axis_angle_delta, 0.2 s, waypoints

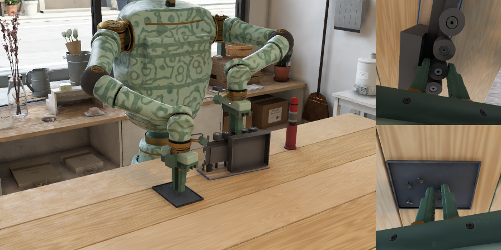R 548 -259 29, 0 -1 -100, 98 21 0, 13. L 469 19 125, 0 1 -100, -99 13 0, 29. Base. Camera 1655 -979 680, -78 53 -32, 56 83 1

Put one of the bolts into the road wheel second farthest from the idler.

right position: -0.1 0.2 -0.4
left position: 0.0 0.0 -0.2; rotation: -0.27 0.92 0.29 0.1; gripper: 0.0
